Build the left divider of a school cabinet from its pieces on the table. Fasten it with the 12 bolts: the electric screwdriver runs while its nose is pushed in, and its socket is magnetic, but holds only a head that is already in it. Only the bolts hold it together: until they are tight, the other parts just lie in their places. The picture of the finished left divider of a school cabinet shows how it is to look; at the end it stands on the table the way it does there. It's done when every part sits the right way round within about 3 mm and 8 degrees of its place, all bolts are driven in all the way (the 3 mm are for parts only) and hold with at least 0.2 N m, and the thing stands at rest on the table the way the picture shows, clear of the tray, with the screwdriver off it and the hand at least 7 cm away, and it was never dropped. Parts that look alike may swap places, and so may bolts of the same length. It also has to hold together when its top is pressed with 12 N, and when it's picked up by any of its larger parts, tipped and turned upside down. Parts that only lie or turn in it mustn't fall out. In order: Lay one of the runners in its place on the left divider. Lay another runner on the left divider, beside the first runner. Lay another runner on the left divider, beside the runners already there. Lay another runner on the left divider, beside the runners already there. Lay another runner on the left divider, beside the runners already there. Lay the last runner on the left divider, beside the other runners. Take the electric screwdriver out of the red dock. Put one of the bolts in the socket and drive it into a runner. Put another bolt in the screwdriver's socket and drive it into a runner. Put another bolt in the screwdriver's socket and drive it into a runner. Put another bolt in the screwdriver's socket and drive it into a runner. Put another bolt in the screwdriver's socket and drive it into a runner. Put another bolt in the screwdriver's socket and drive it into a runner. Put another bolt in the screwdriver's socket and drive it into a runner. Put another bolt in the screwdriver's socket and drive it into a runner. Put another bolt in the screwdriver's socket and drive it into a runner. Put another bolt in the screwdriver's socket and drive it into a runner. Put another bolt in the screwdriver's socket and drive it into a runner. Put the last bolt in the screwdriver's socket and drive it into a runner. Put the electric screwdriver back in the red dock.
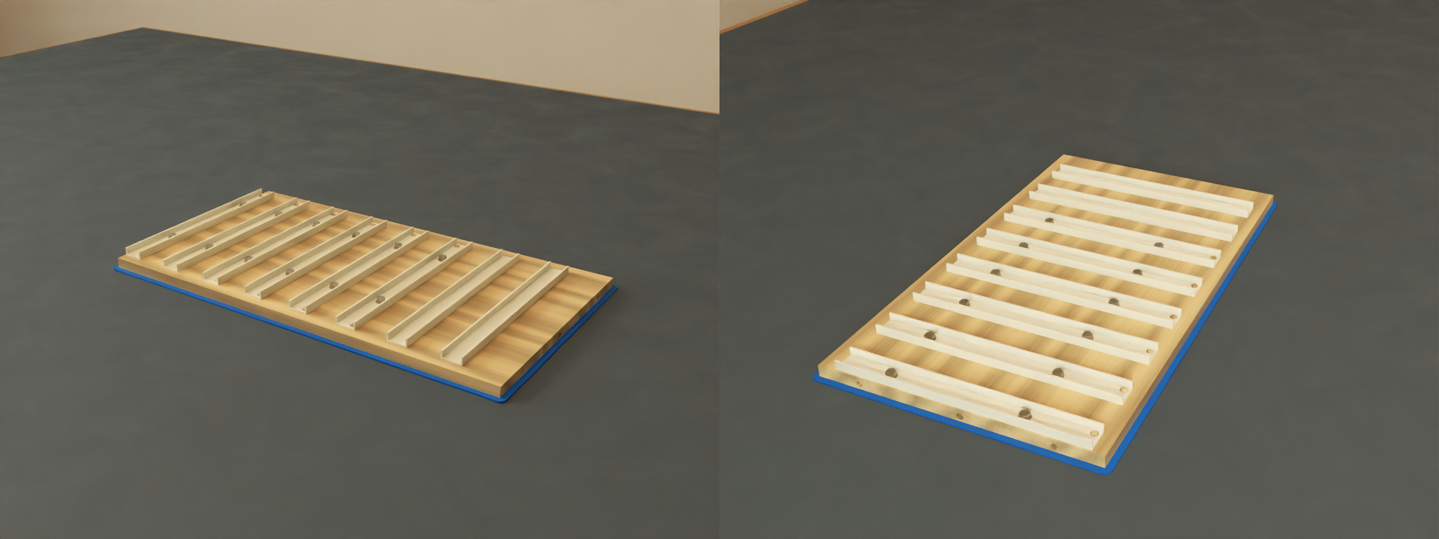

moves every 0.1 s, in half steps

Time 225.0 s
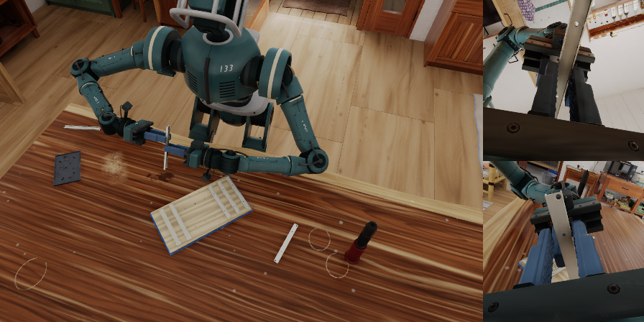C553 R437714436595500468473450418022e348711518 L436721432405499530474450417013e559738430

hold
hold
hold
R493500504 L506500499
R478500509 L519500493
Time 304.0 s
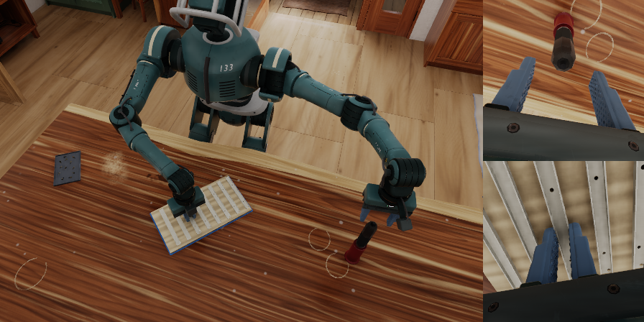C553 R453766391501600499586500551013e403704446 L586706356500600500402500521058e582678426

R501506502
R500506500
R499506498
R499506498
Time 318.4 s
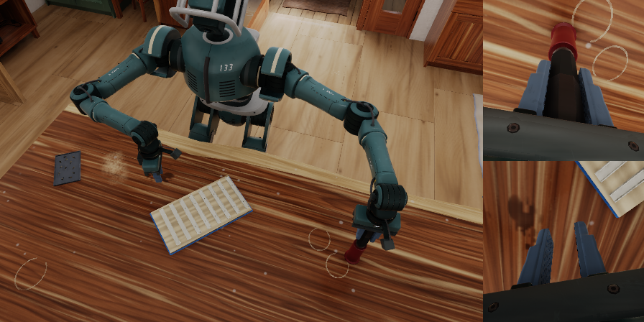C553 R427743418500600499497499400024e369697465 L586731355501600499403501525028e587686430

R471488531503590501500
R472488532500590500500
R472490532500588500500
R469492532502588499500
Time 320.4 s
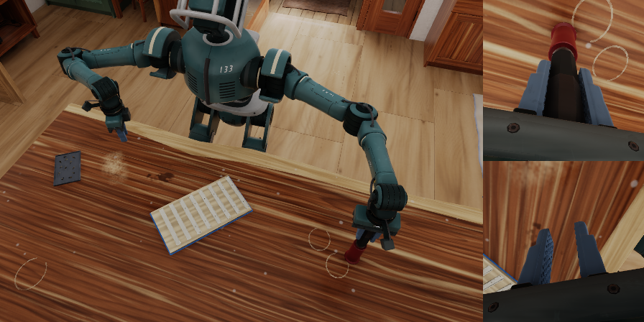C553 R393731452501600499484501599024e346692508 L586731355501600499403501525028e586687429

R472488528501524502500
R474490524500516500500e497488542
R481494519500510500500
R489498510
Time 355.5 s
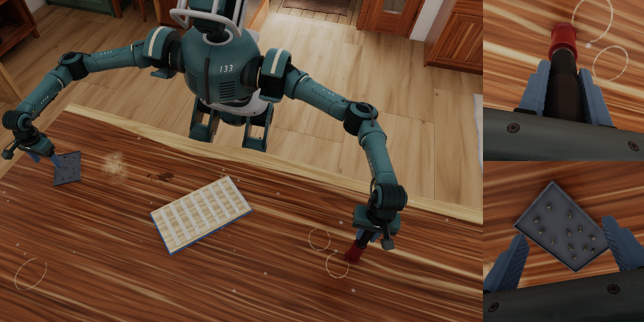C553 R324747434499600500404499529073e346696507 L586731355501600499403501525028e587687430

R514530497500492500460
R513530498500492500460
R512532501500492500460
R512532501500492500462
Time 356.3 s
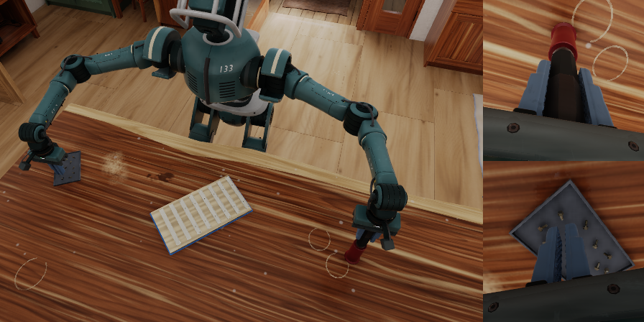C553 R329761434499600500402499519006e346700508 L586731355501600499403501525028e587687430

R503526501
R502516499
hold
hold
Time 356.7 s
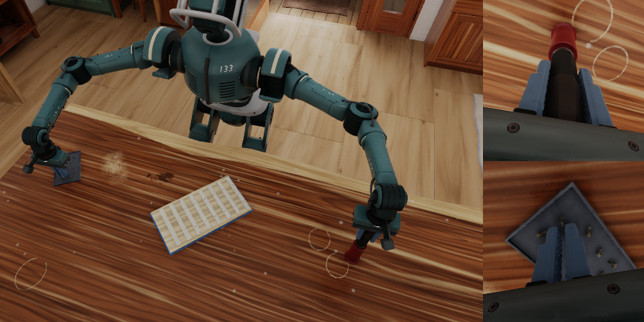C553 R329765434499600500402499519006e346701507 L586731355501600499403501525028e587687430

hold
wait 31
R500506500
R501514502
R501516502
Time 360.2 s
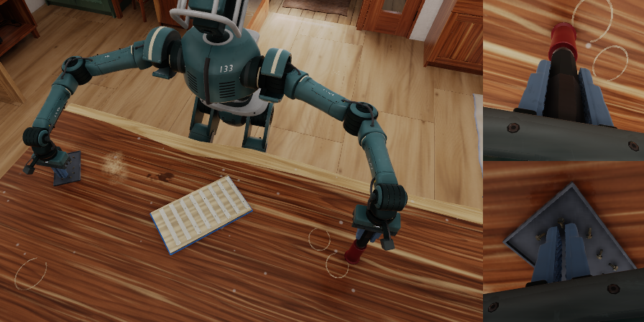C553 R329766435499600500402499519006e347701508 L586731355501600499403501525028e587687430

R502512499
hold
R500502500
R500502500500500500494
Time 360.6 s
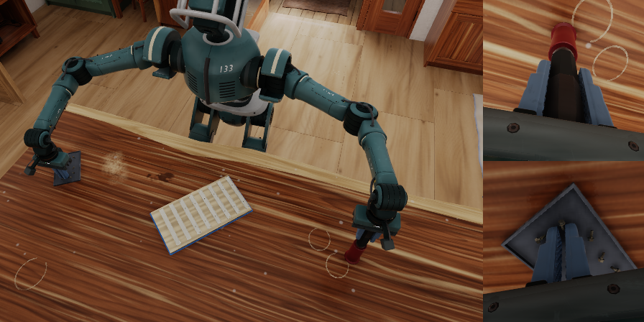C553 R329768435499600500402499519006e347702507 L586731355501600499403501525028e587687430

hold
hold
hold
hold
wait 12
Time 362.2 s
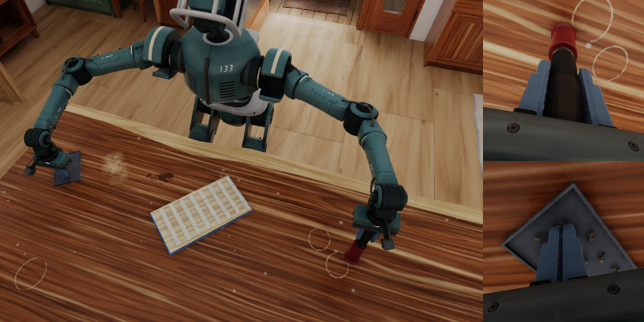C553 R329768435499600500402499519002e347702508 L586731355501600499403501525028e587687430

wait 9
R502494499 L500502500
R504480498 L500492500
R518464495496496497500 L500468500
R546456494493490490500 L501436502
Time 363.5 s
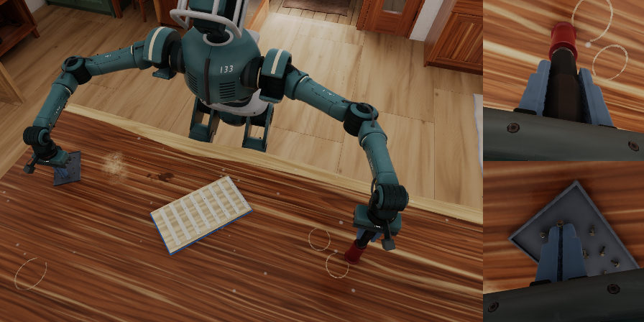C553 R331764434499600499402499518002e346701509 L586728355501600500403501525028e586686429

R573458489489482483500 L501412502
R592466482483472475500 L498400501
R602478479476464467500 L487400505
R609482480467458463500 L470412511
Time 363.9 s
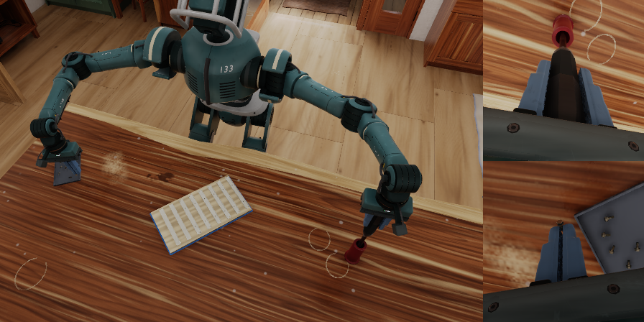C553 R350756431518598489402518497002e346700513 L585708356500600500403500525028e582679426

R611484479462456461500 L449438519
R611484475456456462500e501506520 L424472528500498500500
R610486473452458464500 L410494535501496502500
R609486476449462466500 L402500541501494502500e514502513
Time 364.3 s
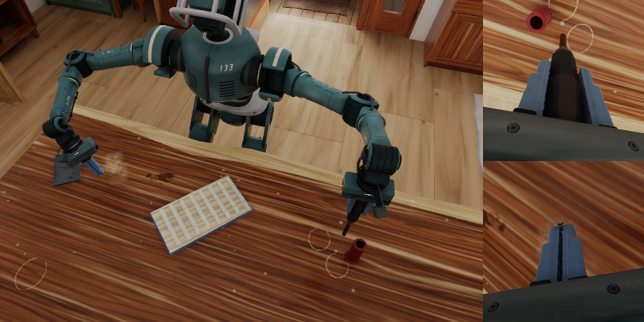C553 R374753426550582472417536457002e346702517 L570700361501600499403501523028e584677428

R608488478445464467500 L400502542501490502500
R604488478442468469500e505528506 L402500541501490502500e500496500
R601490478438472471500 L403500539501488502500
R603492477437478474500 L403498539501486502500e487482493
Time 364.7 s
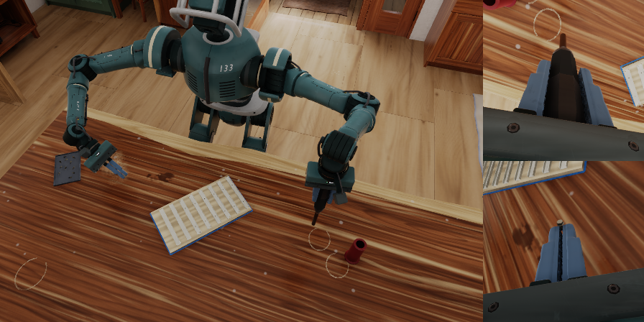C553 R397750422575552459440527425002e347708518 L549700370500600499401500516028e584676429

R602494479443482476500 L400498538503486501500
R597492484449486479500 L402496537500486500500
R580494486459492485500 L404500536500486500500
R556496491473496491500 L406502537501486502500e468482478
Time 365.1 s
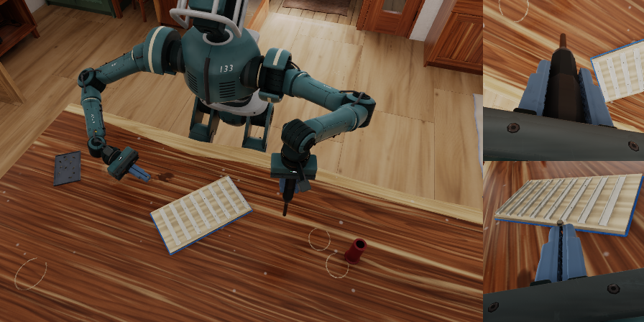C553 R416748419585525453451506413002e352722515 L530700376500600499400501507028e579673425

R533498494487498496500 L406500537501486502500
R514500497495500498500 L407496538501486502500
L406496541501486502500
L407494543500488500500
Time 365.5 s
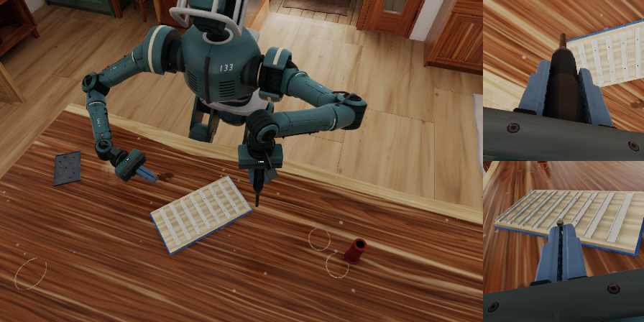C553 R423748418586518452452499413002e354725515 L509700384500600500400500496028e570669420

L405496542500488500500e442476478
L402500537500486500500
L401502535501486502500
L400502538501486502500
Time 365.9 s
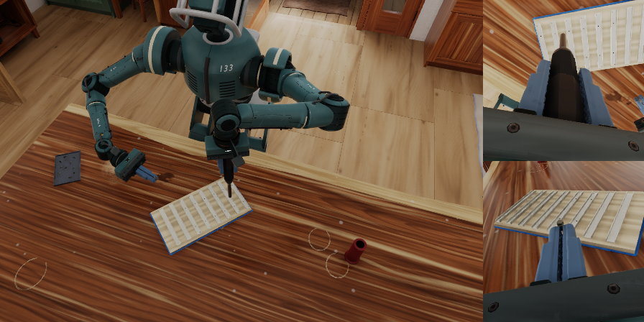C553 R422748418586518452452499413002e353725515 L488700393500600499401500486028e556665415

L400500542500486500500
L400498542500486500500
L401498539499486503500
L406500537499486503500
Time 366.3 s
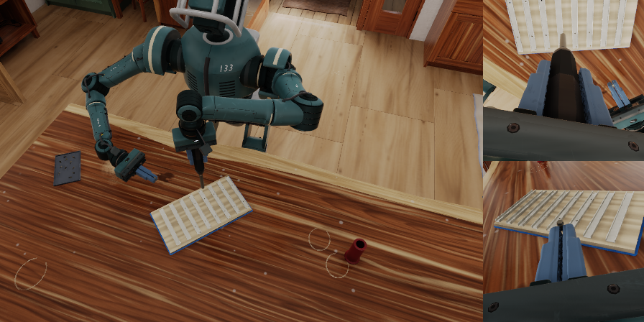C553 R422748418586518452452499413002e353725515 L463700403499600499403499474028e537661412

L408498536500488500500e414480508
L408492536500490500500
L406490537500492500500
L406498537501494502500
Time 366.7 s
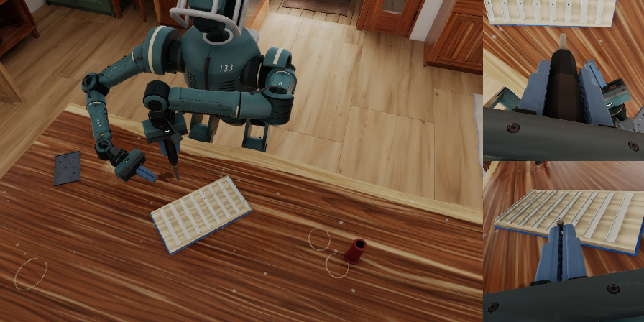C553 R422748418586518452452499413002e353725515 L446700409499600500406499467028e518658414

L409504538499494503500
L415502537498496501500
R501500502 L431504531
L456512520
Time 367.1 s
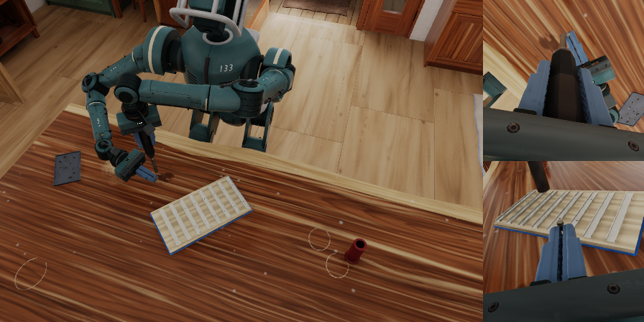C553 R422748418586518452452499413002e353725515 L425701418499600499407499464028e500658420

L480514508
L494506501
hold
hold
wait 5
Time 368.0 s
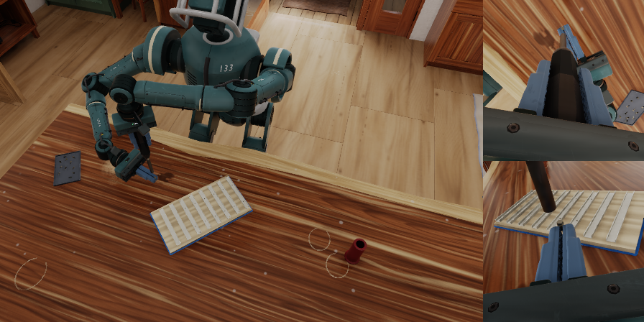C553 R422748418586518452452499413002e353725515 L422703419499600499407499464028e497659421

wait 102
L500500500
L503506496
L507512492
L507514492
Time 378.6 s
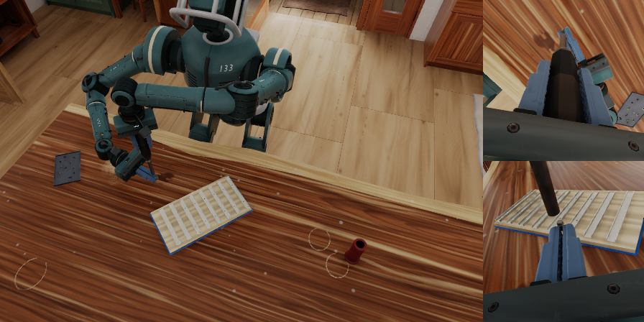C553 R423748418586518452452499413002e353725515 L423705418499600499407499464028e498660420

L505514493
L504512495
L502510499
L500506500
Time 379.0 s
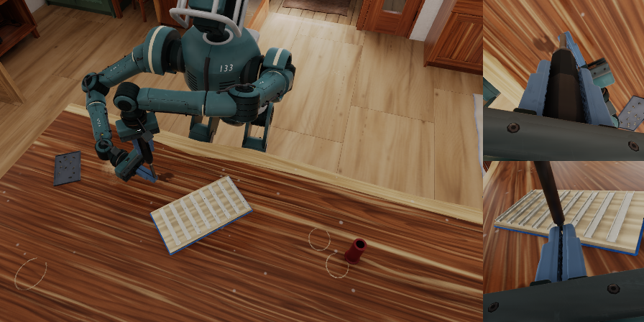C553 R423748418586518452452499413002e353725515 L423708417499600499407499464028e499661419

L498504501
hold
L501502502
hold
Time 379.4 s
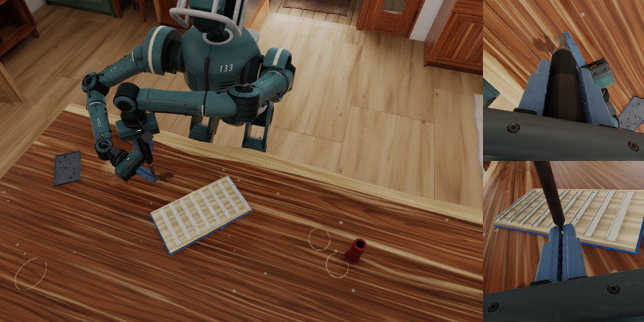C553 R422748418586518452452499413002e353725515 L423708417499600499407499464028e499661419

hold
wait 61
L498502501
L496500502
hold
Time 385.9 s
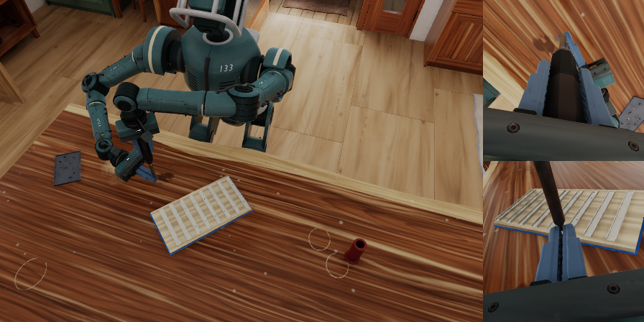C553 R422748418586518452452499413002e353725515 L423708417499600499407499464028e498661419

L496500502
hold
L499500503
L501502502501514502500
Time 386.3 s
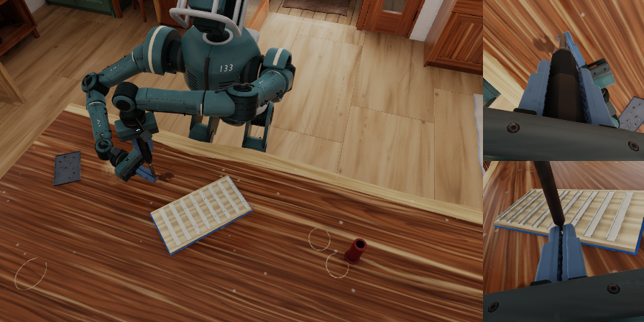C553 R422748418586518452452499413002e353725515 L423708418500600499407499464028e498661420

L502502499503532501500
L502502499503552501500
L500502500503568501500
L500502500503578501500
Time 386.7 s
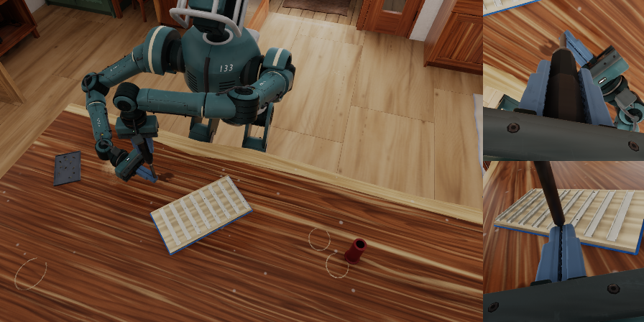C553 R423748418586518452452499412001e353725515 L423708417499600499400499499028e498663419

L500502500502586499500
L498502501502588499500
L496502502502586499500
L496500502502586499500
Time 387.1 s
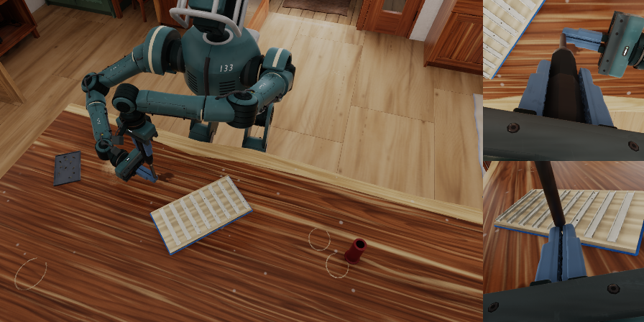C553 R423748418586518452452499412002e353725515 L422708418499600500420499560028e497665418

L496500502502588499500
L496500502502584499500
L497498504500576500500
L499498503500552500500
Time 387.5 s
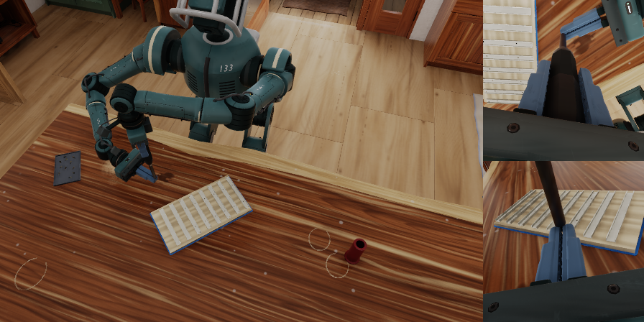C553 R422748418586518452451499413001e353725515 L422708418500600500470500595028e496667418

L500498500502522499500
R500500500
hold
L501498502
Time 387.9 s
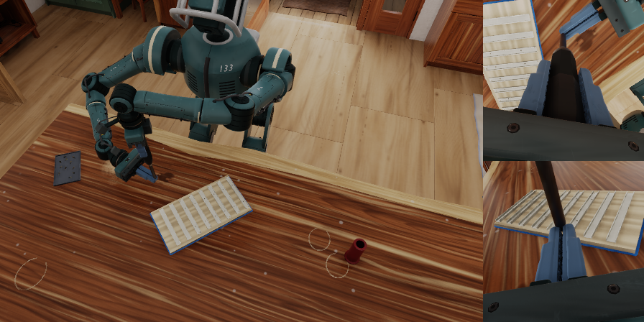C553 R422748418586518452452499412002e353725515 L422708418500600501480499598028e495668418

hold
hold
hold
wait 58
R500500500500500500514
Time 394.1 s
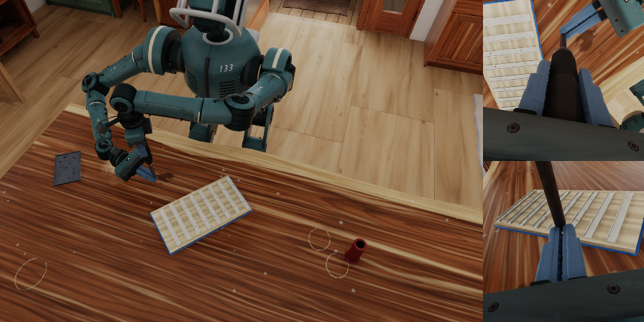C553 R422748418586518452452499412002e353725515 L422708418500600500480500598028e496668418

R500500500500500500506
L502496499
L507484496
L519478488
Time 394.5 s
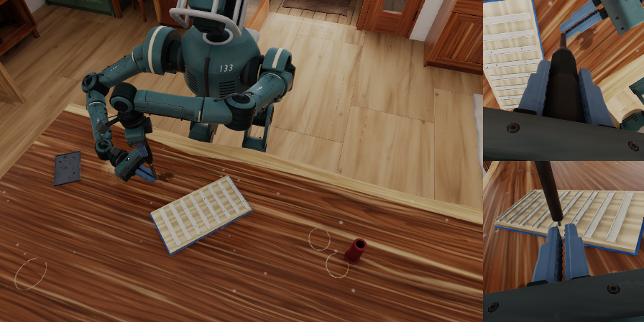C553 R422748418586518452452499412005e353725515 L423706417500600501480499598028e496667418

L540492473
L561514457
L575530448
L577536449
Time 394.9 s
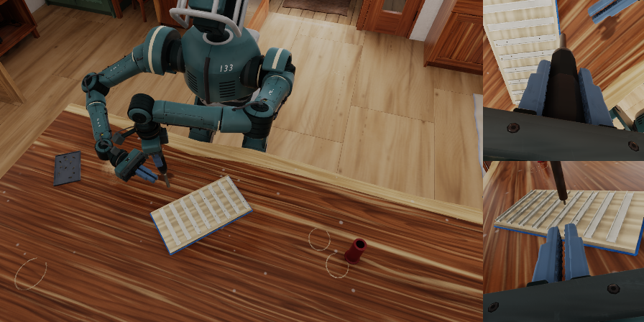C553 R422748418586518452452499412005e353725515 L434709410500600501480499598028e508669412

L571540455497500499500
L560542460
L539536475500500500500
L519528488
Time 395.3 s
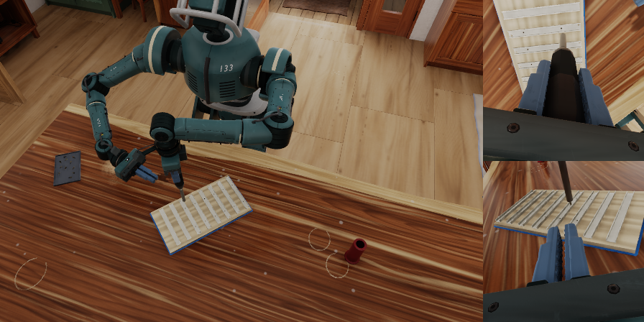C553 R423748418586518452452499412005e353725515 L447718401500600500479500598028e521674408

L507514496
hold
R500500500
hold
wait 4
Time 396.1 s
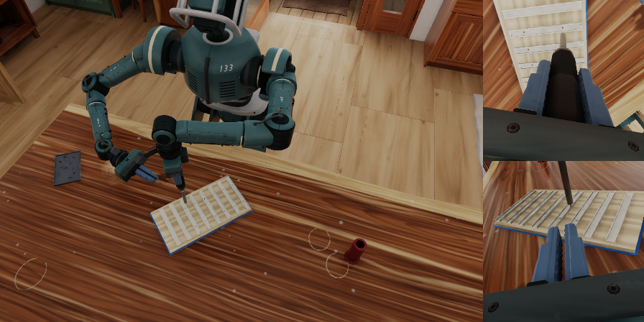C553 R422748418586518452452499412005e353725515 L448720401500600500479500598028e522676408

hold
hold
hold
hold
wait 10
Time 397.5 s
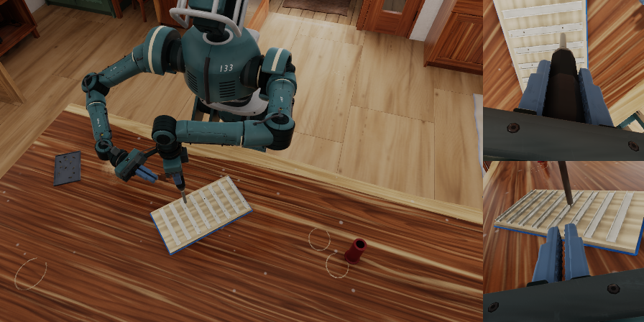C553 R422748418586518452452499412005e353725515 L448720401500600500479500598028e522676408

hold
hold
hold
hold
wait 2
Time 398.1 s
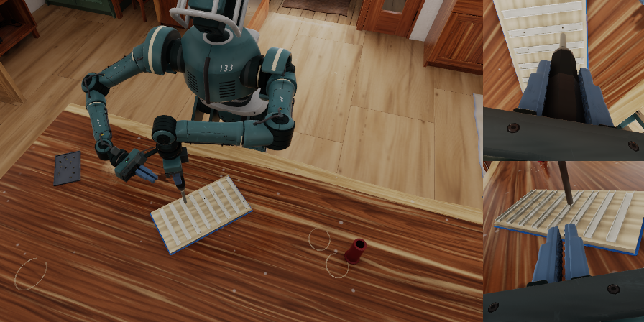C553 R422748418586518452452499412005e353725515 L448720401500600500479500598028e522676408

hold
hold
hold
hold
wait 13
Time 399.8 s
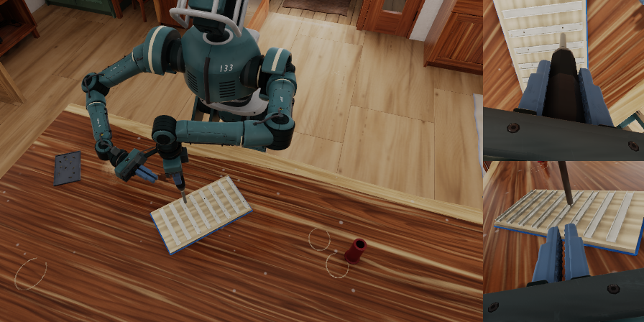C553 R422748418586518452452499412005e353725515 L448720401500600500479500598028e522676408

hold
hold
hold
hold
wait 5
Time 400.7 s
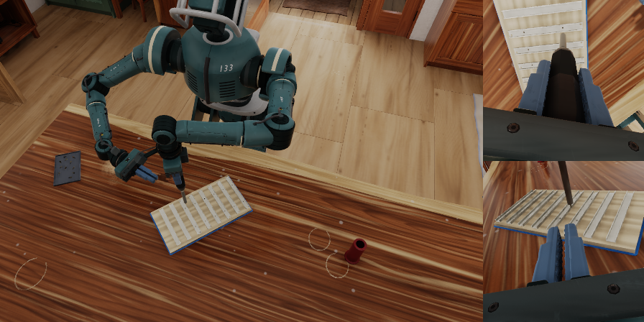C553 R422748418586518452452499412005e353725515 L448720401500600500479500598028e522676408

hold
hold
hold
hold
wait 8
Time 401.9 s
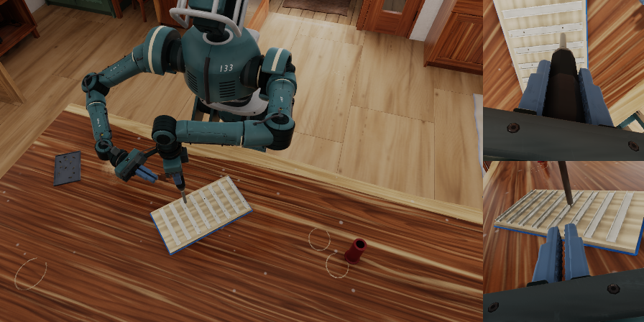C553 R422748418586518452452499412005e353725515 L448720401500600500479500598028e522676408

hold
hold
hold
hold
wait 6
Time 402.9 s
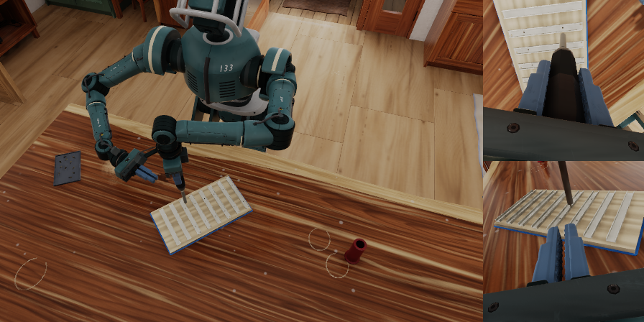C553 R422748418586518452452499412005e353725515 L448720401500600500479500598028e522676408

hold
hold
hold
hold
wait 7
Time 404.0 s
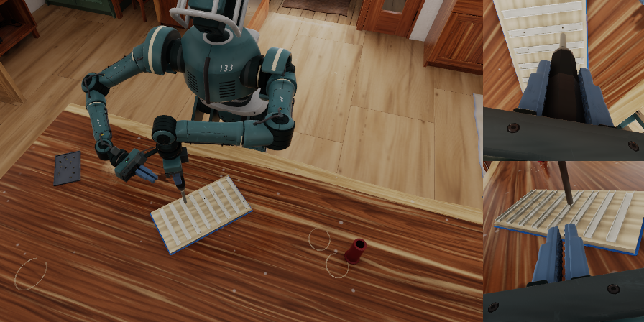C553 R422748418586518452452499412005e353725515 L448720401500600500479500598028e522676408

hold
hold
hold
hold
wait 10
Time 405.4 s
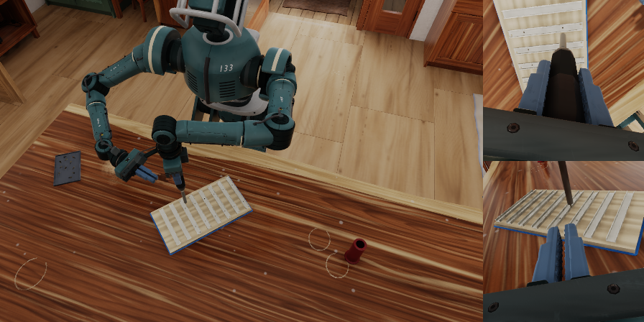C553 R422748418586518452452499412005e353725515 L448720401500600500479500598028e522676408

hold
hold
hold
hold
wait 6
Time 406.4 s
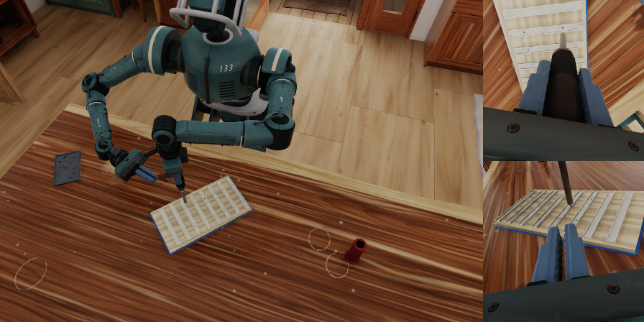C553 R422748418586518452452499412005e353725515 L448720401500600500479500598028e522676408

hold
hold
hold
hold
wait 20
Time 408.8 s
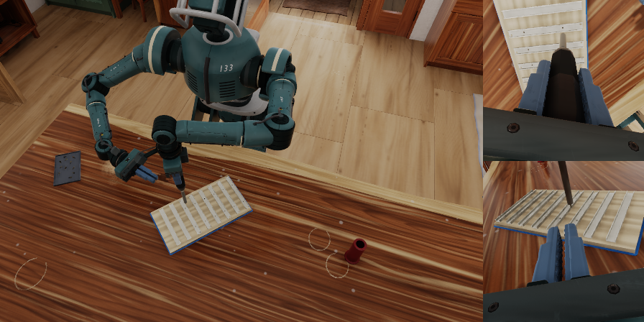C553 R422748418586518452452499412005e353725515 L448720401500600500479500598028e522676408

hold
hold
hold
hold
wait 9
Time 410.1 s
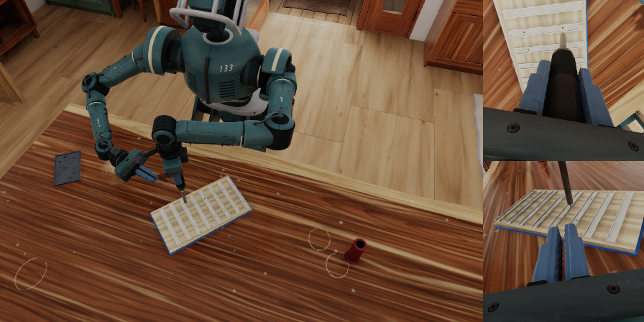C553 R422748418586518452452499412005e353725515 L448720401500600500479500598028e522676408

hold
hold
hold
hold
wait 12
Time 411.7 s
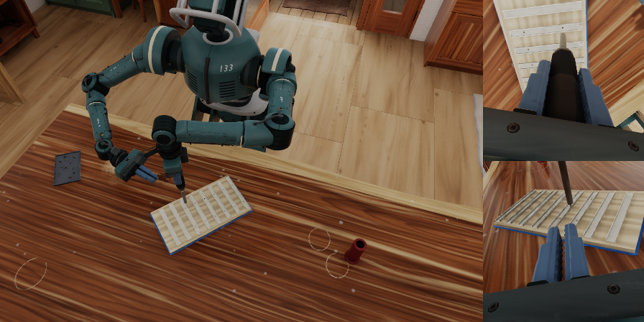C553 R422748418586518452452499412005e353725515 L448720401500600500479500598028e522676408

hold
hold
hold
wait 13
L497502499
